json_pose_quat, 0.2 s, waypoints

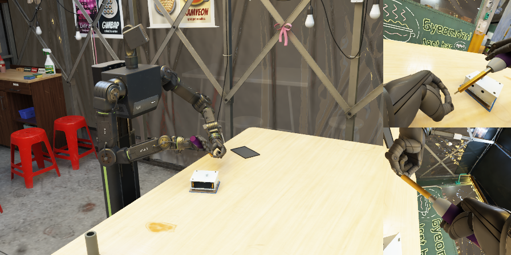R 524 -62 152, 88 -10 -46, 40 67 63, 0, tips 11 41 100, 17 39 104, 3 37 102, -10 38 102, -23 39 91. L 484 58 64, -1 -80 -60, -100 1 0, 0, tips 15 -35 90, 16 -43 91, 5 -37 54, -8 -36 48, -18 -34 44. Base. Camera 1445 -1531 837, -54 78 -31, 83 55 -5
{"right": {"position": [0.524, -0.062, 0.152], "rotation": [0.489, 0.370, 0.771, 0.171], "gripper": 0.000, "thumb": [0.011, 0.041, 0.100], "index": [0.017, 0.039, 0.104], "middle": [0.003, 0.037, 0.102], "ring": [-0.010, 0.038, 0.102], "little": [-0.023, 0.039, 0.091]}, "left": {"position": [0.484, 0.058, 0.064], "rotation": [0.318, 0.630, -0.635, 0.315], "gripper": 0.000, "thumb": [0.015, -0.035, 0.090], "index": [0.016, -0.043, 0.091], "middle": [0.005, -0.037, 0.054], "ring": [-0.008, -0.036, 0.048], "little": [-0.018, -0.034, 0.044]}, "base": [0.000, 0.000, 0.000]}

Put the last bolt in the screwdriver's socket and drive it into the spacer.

{"right": {"position": [0.524, -0.070, 0.159], "rotation": [0.488, 0.370, 0.772, 0.170], "thumb": [0.021, 0.066, 0.084], "index": [0.016, 0.018, 0.092], "middle": [0.004, 0.033, 0.099], "little": [-0.024, 0.036, 0.090]}, "left": {"rotation": [0.317, 0.630, -0.635, 0.315], "thumb": [0.015, -0.038, 0.088], "index": [0.017, -0.040, 0.090], "middle": [0.005, -0.038, 0.054], "ring": [-0.008, -0.035, 0.049], "little": [-0.017, -0.034, 0.045]}}
